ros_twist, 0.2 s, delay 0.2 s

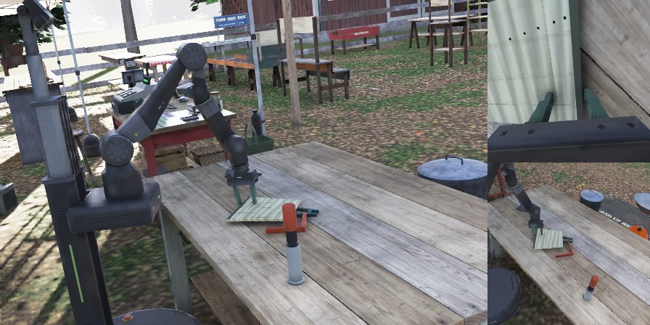R 509 52 31, 7 -2 -100, -93 36 -7, 53. Base. Camera 573 -1912 740, -3 96 -27, 99 0 -11

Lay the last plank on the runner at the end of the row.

twist: {linear: {x: 0.000, y: 0.031, z: 0.087}, angular: {x: -0.02, y: 0.04, z: 0.11}}
gripper: {position: 0.053}
cmd_vel: {linear: {x: 0.000, y: 0.000}, angular: {z: 0.00}}
